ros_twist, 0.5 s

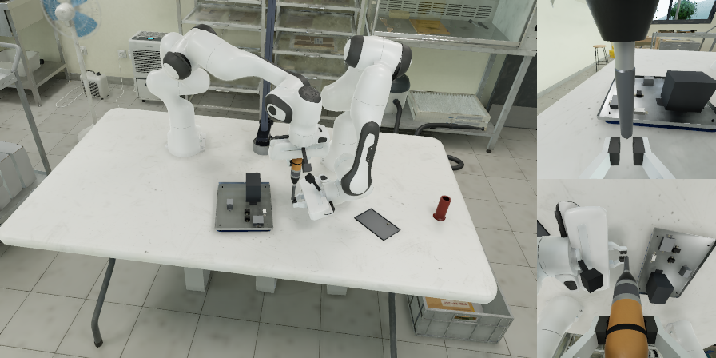R 464 171 265, -16 -7 -98, 33 -94 2, 35. L 461 180 88, 26 -94 -22, -96 -27 0, 13. Camera 1648 196 1075, -80 -8 -60, -13 99 4

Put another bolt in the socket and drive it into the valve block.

right_twist: {linear: {x: 0.001, y: -0.039, z: 0.019}, angular: {x: 0.00, y: 0.00, z: 0.00}}
right_gripper: {position: 0.000}
left_twist: {linear: {x: -0.002, y: 0.050, z: 0.007}, angular: {x: 0.07, y: 0.03, z: 0.01}}
left_gripper: {position: 0.013}
